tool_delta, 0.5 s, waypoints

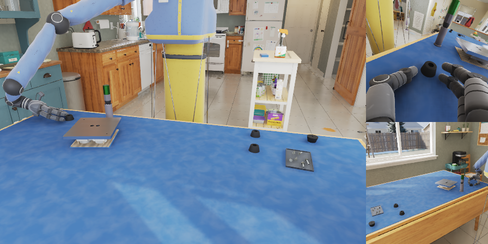R -655 500 1326, 93 36 5, 14 -23 -96, 54, tips 0 -34 176, 15 45 178, -15 40 178. Base. Camera 522, 0 38 93, 100 0 0

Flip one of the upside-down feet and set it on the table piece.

R506499501502480504512t500485502i500495500m500499500 B500500500
